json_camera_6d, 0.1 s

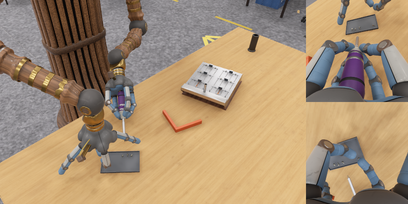R -189 208 977, -1 73 68, -47 -60 65, 12, tips 0 -16 162, 146 0 157, 0 16 162, -146 0 158. L -130 55 1122, 14 93 -35, -83 -8 -55, 19, tips 0 20 177, 21 0 178, 0 -19 177, -17 0 178. Base. Camera 1630, 0 -74 -68
{"right": {"position": [-0.189, 0.208, 0.977], "rotation": [-0.885, 0.311, -0.347, -0.465, -0.604, 0.647], "gripper": 0.012, "thumb": [0.000, -0.016, 0.162], "index": [0.146, 0.000, 0.157], "middle": [0.000, 0.016, 0.162], "ring": [-0.146, 0.000, 0.158]}, "left": {"position": [-0.130, 0.055, 1.122], "rotation": [0.537, -0.368, -0.759, -0.832, -0.083, -0.549], "gripper": 0.019, "thumb": [0.000, 0.020, 0.177], "index": [0.021, 0.000, 0.178], "middle": [0.000, -0.019, 0.177], "ring": [-0.017, 0.000, 0.178]}, "base": [0.000, 0.000, 0.000]}

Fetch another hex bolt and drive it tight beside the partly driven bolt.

{"right": {"position": [-0.169, 0.205, 0.986], "rotation": [-0.969, 0.162, -0.185, -0.246, -0.661, 0.709], "gripper": 0.012, "thumb": [0.000, -0.016, 0.162], "index": [0.146, 0.000, 0.157], "middle": [0.000, 0.016, 0.162], "ring": [-0.147, 0.000, 0.157]}, "left": {"position": [-0.099, 0.024, 1.124], "rotation": [0.544, -0.303, -0.782, -0.828, -0.044, -0.559], "gripper": 0.004, "thumb": [0.003, 0.003, 0.167], "index": [-0.011, 0.002, 0.155], "middle": [0.003, 0.005, 0.161], "ring": [0.003, -0.001, 0.165]}, "base": [0.000, 0.000, 0.000]}
